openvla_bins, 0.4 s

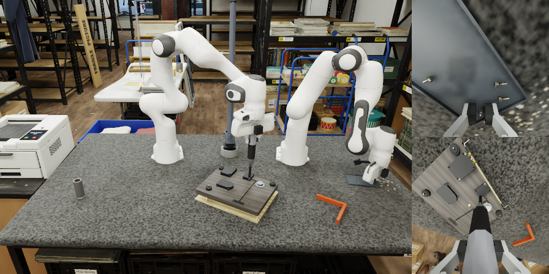R 208 12 1358, 1 91 41, 92 -17 36, 32. L 837 218 1525, 0 90 44, 76 -28 58, 11. Camera 879, 0 -90 -44

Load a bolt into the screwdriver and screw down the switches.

128 130 128 128 128 128 71 127 128 129 128 128 128 35
